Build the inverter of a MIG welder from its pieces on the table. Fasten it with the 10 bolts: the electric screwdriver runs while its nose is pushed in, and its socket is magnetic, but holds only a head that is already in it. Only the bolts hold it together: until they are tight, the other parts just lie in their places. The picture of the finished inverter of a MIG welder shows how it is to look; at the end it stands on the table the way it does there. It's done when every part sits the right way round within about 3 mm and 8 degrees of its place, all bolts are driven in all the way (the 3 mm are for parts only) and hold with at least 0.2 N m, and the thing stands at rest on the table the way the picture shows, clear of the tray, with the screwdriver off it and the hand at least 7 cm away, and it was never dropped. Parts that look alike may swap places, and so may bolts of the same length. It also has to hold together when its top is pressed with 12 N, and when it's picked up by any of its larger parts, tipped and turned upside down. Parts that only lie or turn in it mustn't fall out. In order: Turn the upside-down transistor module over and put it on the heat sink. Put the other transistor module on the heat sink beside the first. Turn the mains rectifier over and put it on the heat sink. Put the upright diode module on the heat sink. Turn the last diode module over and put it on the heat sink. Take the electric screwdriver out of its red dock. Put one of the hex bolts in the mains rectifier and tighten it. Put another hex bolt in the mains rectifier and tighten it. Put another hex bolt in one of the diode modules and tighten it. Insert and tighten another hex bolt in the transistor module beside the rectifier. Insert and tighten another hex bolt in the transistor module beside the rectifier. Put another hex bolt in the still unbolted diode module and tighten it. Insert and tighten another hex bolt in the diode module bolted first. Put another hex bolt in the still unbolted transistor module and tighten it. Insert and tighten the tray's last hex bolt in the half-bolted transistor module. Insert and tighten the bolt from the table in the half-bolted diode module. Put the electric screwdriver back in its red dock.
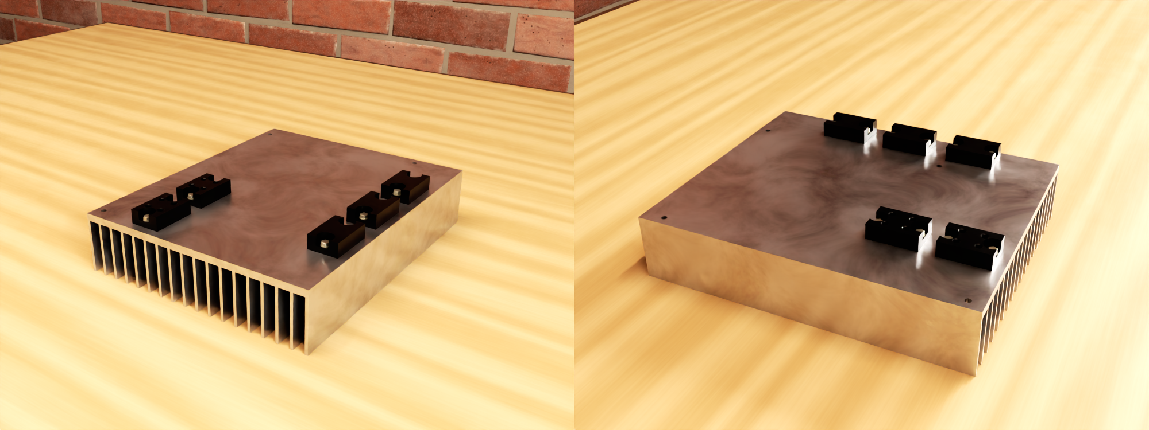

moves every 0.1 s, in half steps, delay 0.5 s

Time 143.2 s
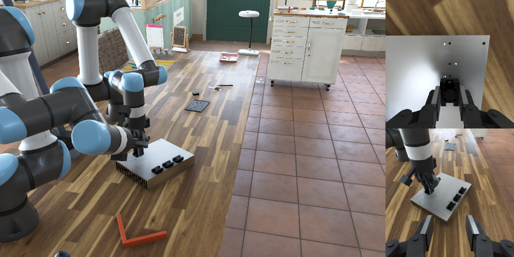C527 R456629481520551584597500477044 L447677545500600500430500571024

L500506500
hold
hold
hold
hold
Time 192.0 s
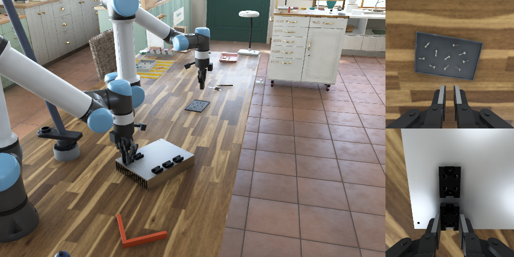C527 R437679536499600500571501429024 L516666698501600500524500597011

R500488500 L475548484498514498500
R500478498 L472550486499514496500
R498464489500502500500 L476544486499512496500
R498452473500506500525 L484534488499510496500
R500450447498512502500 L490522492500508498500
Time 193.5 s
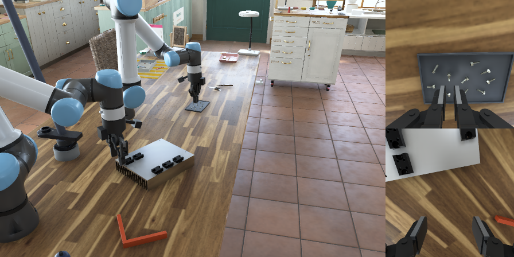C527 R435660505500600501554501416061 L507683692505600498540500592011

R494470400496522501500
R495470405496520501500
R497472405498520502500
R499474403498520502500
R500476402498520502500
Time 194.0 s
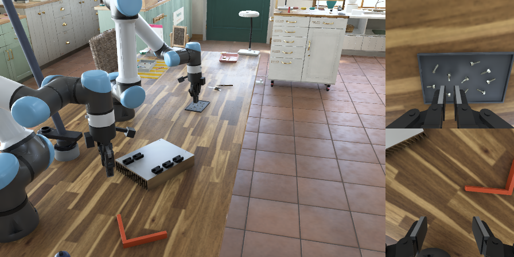C527 R432652477499600501538501408061 L507683692505600498540500592011

R497474397498520502500
R497472395498520502500
R499472397498520502500
R498474399498520500500
R498474401498520500500
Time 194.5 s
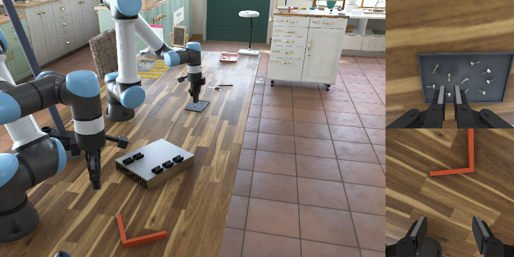C527 R431644452499600500520500402061 L507683692505600498540499592011

R496472401498520502500
R496470399498520502500
R496468401498520500500
R493470404500520500500
R492476416500516500500
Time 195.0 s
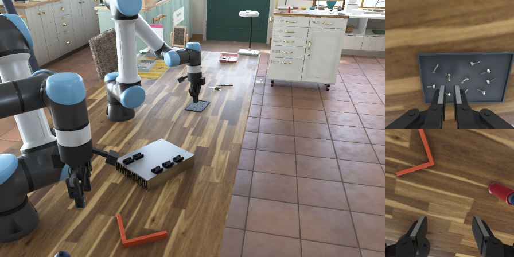C527 R430636424500600500501500400061 L507683692505600498540499592011

R495484431498514500500
R497490450498510502500
R497496469498506502500
R498500483
hold
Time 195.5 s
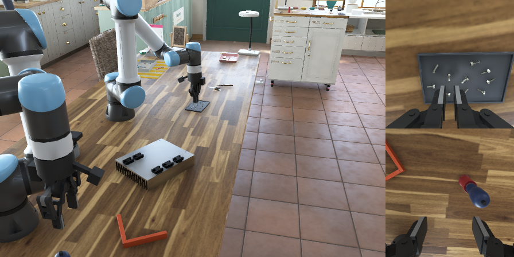C527 R428628397499600500482500402061 L507683692505600498540499592011

R500500498500500500500
R500500500
hold
hold
hold
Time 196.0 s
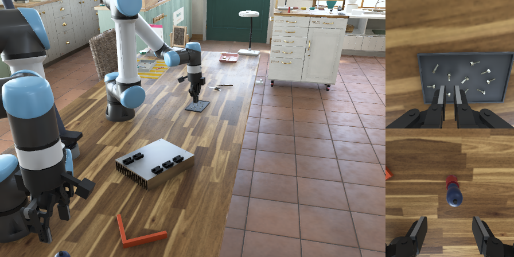C527 R427626387499600499476499403061 L507683692505600498540499592011

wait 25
R500504498 L498502502
R501512496 L491508504
R502526492 L485514505500502500500
R500546490 L482516506
R501560488 L484514507
R500568490 L486516507
R499568494 L491518504
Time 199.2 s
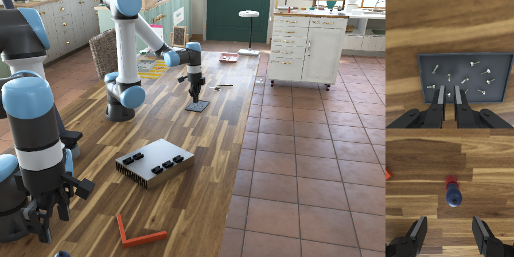C527 R428627387499600499476499403061 L507684692505600498540499592011

R500558498 L496514501
R502546500 L498510500
R502532502 L500508500
R502518502 L500506500
R502508502 L498504500
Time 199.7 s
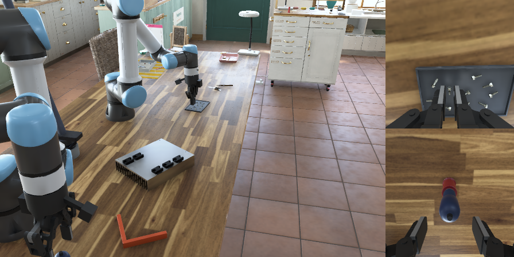C527 R428640384499600500476500403061 L503688694505600498541500591011

R500502500500500500460
R500500500500500500460 L500502500
R500500500500500500460 L502504500
R500500500500500500490 L502504500
R500500500500500500490 L500504500
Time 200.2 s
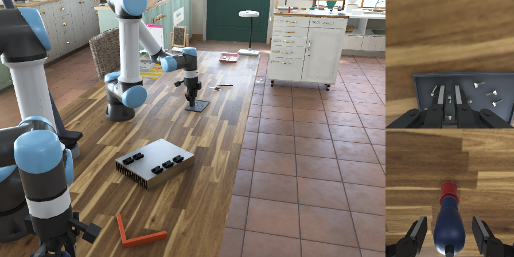C527 R428651385499600500476499403061 L502690694505600498541500591011

R500500500500500500490
hold
hold
hold
hold
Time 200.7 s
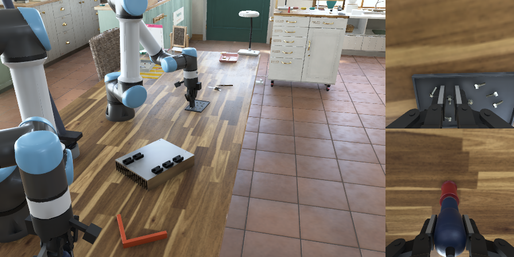C527 R428651385499600500476499403034 L502691694505600499541499591011

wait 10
R500498498
R500492498 L500502500
R500482498 L500500500
R502464500
R502444502 L500498500500500500496
R502420500
R500406500 L500500500
R502402500
R503406505
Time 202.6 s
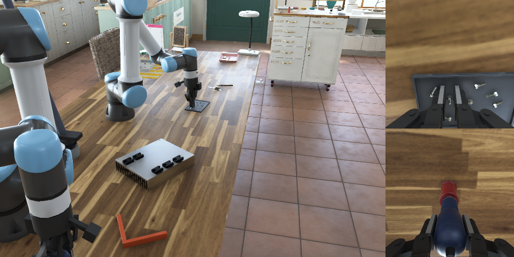C527 R428649384499600500476499403034 L502691694505600498541500591011

R506424518
R511442533
R515462559
R519480578
R524492592
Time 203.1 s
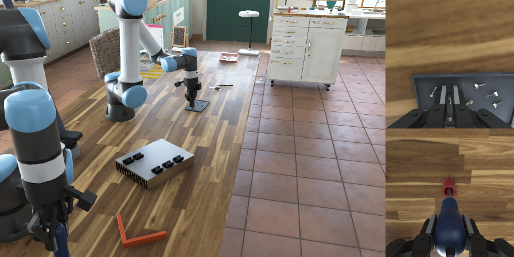C527 R429628385499600499476499403034 L502691694505600498541500591006

R525502600
R523502606
R522502603
R524508604
R526516602
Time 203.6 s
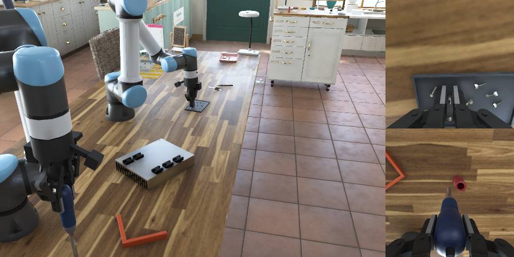C527 R432615397499600499476499403034 L502691694505600498541499591007

R530514603
R530514603
R529512601
R527512596
R527512596
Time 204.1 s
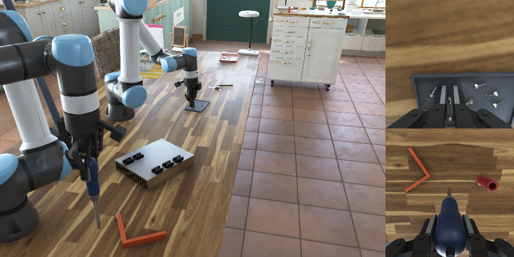C527 R439616425499600499476498403034 L502691694505600499541499591007

R529510601
R528508603
R528508603
R524512594
R520512583
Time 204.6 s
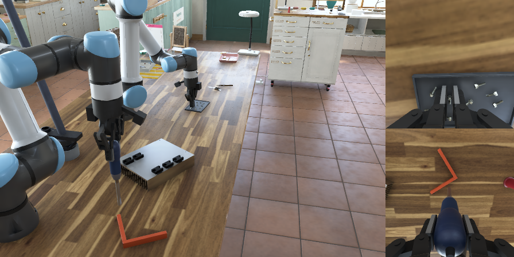C527 R447620452499600498476498403034 L502691694505600499541499591007

R518514568
R514516546
R509516525
R505516507
hold
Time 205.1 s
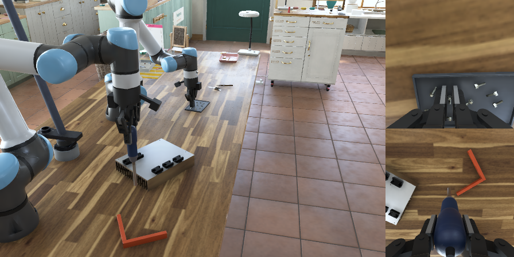C527 R454623479500600498476498403034 L502691694505600499541499591007

hold
hold
hold
hold
hold
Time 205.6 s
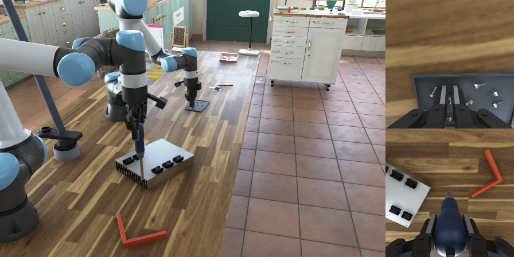C527 R457628490500600499476499403034 L502691694505600499541499591007

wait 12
L500498500
L502490500
L501480496
L498468483499498504500
L492462463498496510500
L488466436495492513500
L483476414494490519500
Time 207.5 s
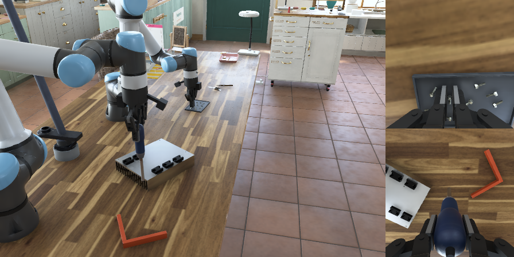C527 R457628490500600499476499403034 L502691694505600498541500591007

L481484401495488523500
L483490396494488525500
L483494394494488525500
L480496389494488525500
L480494387494488525500
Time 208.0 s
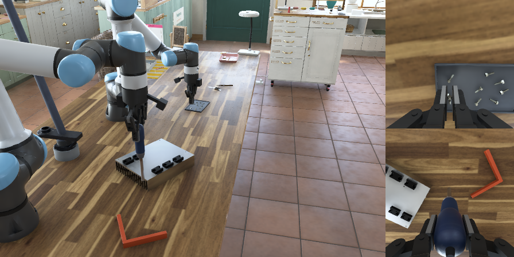C527 R457628490500600499476499403034 L501683686499600497538503593007

L482494387494488527500
L484494388494488525500
L484496390496488526500
L484494390496488526500
L483492392496488526500
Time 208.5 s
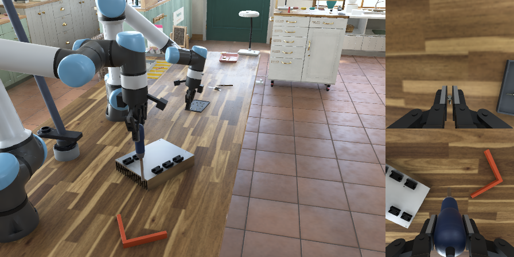C527 R457628490500600499476499403034 L496680657478597492525514596007

L483490392496488528500
L483490394498488528500
L481492391498488526500
L480494391498490526500
L484494390500490529500
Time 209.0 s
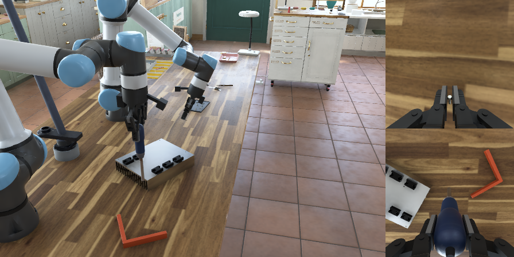C527 R457628490500600499476499403034 L491678627457589487511520597007

L486492390500490529500
L480492389500490529500
L476494388500490529500
L478494386502490527500
L484492388502490527500
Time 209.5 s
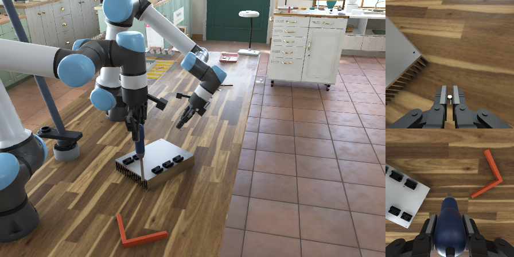C527 R457628490500600499476499403034 L485676598438576482496520598007

L488490389502490529500
L488490391502492529500
L486492390502494529500
L483494392502492527500
L480496397502494527500
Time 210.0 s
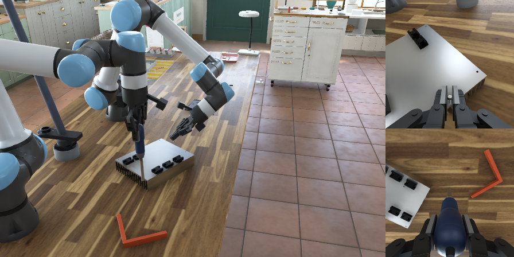C527 R457628490500600499476499403034 L480673568423559478484515598007

L478500407503494525500
L477510427502496519500
L479518448501496513500
L482518471
L488514489
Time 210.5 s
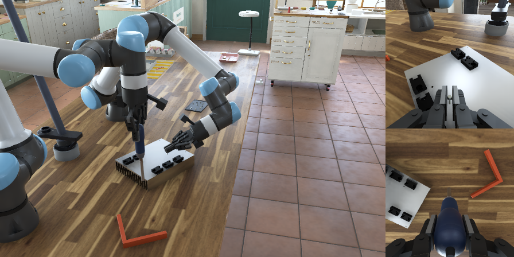C527 R457628490500600499476499403034 L476670538412540475475506597007

hold
hold
hold
L500500500
hold
